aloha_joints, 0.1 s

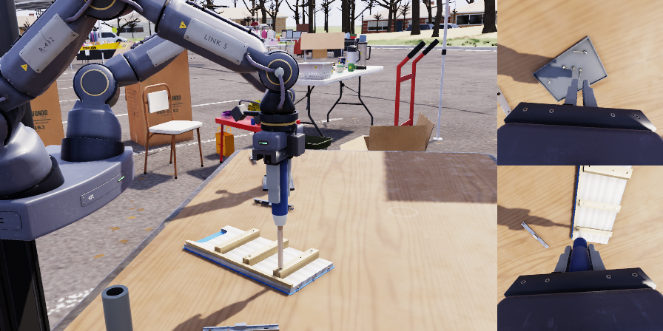R joints -16 56 -15 65 -9 63 30, 601 -134 941, -1 0 -100, 31 95 -1, 30. L joints 23 55 -20 68 0 48 -59, 508 498 814, -1 0 -100, 44 90 0, 9. Torso joints 552. Base. Camera 738 -965 1231, -22 94 -27, 98 22 -4
[0.407, 0.957, -0.349, 1.181, -0.008, 0.836, -1.035, 0.08, -0.284, 0.975, -0.254, 1.138, -0.153, 1.097, 0.527, 0.28, 0.552, 0.000, 0.000, 0.000]

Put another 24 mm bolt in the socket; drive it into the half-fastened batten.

[0.407, 0.957, -0.350, 1.180, -0.009, 0.837, -1.034, 0.08, -0.282, 0.978, -0.253, 1.142, -0.151, 1.090, 0.527, 0.00, 0.552, 0.000, 0.000, 0.000]
